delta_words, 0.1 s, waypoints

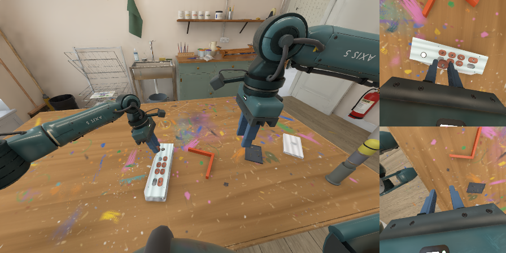R 138 223 257, -1 100 1, 2 -1 100, 33. L -139 400 393, 31 95 -2, 0 -2 -100, 25. Base. Camera 1266, 0 60 80, 100 0 0

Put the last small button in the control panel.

R down 1 L down 34 away 2 tipaway 1 cw 1 tipleft 1 close 25 B500500500
